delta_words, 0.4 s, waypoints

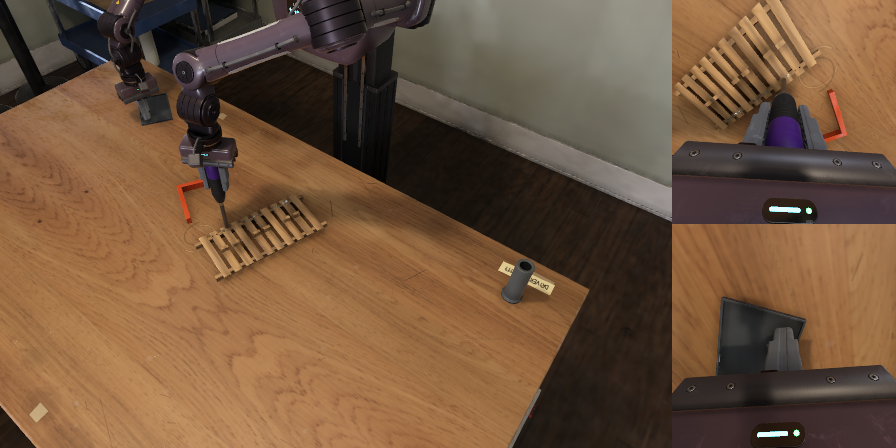R -585 942 1289, 0 100 0, -75 0 -66, 0. L -265 788 821, 0 100 0, -99 0 12, 31. Base. Camera 964, 1 75 66, 100 -1 0

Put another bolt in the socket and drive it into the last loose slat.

R up 1 near 1 open 1 L up 1 tipaway 0 close 31 B500500500
